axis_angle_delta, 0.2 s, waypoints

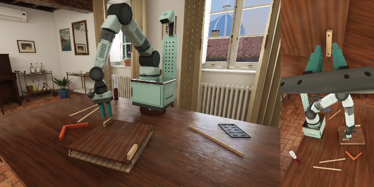R 402 -53 95, -4 19 -98, 43 -89 -19, 26. Camera 928 534 406, -80 -55 -24, -57 82 -1

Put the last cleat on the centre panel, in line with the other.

position: -0.1 0.2 -0.2; rotation: -0.68 -0.07 -0.73 11.0
